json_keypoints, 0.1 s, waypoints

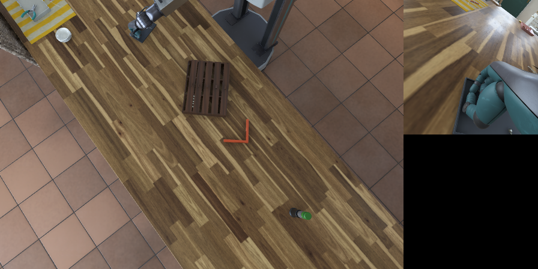R 698 -194 -4, 15 10 -98, 9 -99 -9, 0, tips 18 41 102, 20 55 102, 7 34 82, -8 30 74, -17 31 66. Base. Camera 926 781 1434, -11 -17 -98, -79 61 -2
{"arm": {"points": [679.7, -206.4, 113.8, 697.1, -184.4, -3.3, 698.9, -204.3, -5.0], "thumb": [17.9, 40.7, 101.7], "index": [19.6, 54.9, 101.8], "middle": [6.8, 33.9, 82.3], "ring": [-8.2, 30.2, 73.9], "little": [-17.0, 31.3, 66.2]}, "base": [0.0, 0.0, 0.000]}

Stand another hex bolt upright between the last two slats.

{"arm": {"points": [679.9, -207.0, 112.2, 697.0, -184.4, -4.9, 699.0, -204.2, -6.7], "thumb": [17.8, 40.4, 102.7], "index": [19.6, 55.5, 102.6], "middle": [6.8, 32.4, 78.2], "ring": [-8.1, 28.8, 68.7], "little": [-16.0, 30.2, 62.0]}, "base": [-0.2, -0.3, 0.000]}
